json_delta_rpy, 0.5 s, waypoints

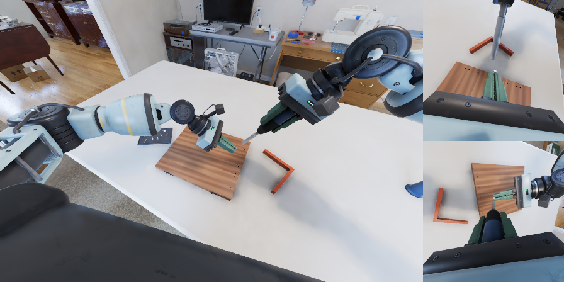R 519 -68 993, 0 50 -87, 0 87 50, 32. L 509 22 865, 0 -79 -62, -100 1 -1, 2. Base. Head 14 50. Camera 204 19 1260, 62 16 -77, 24 -97 0

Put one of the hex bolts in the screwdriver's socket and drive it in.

{"right": {"position": {"x": -0.2, "y": -1.0, "z": -0.3}, "rotation": {"roll": 0.0, "pitch": 0.5, "yaw": -0.3}, "grip": 0.00}, "left": {"position": {"x": -2.4, "y": -6.8, "z": 8.0}, "rotation": {"roll": -0.6, "pitch": 0.7, "yaw": 0.6}, "grip": 0.00}, "base": {"forward": 0.0, "left": 0.2, "turn_left": 0.0}, "head": {"pan": 0.1, "tilt": 0.0}}
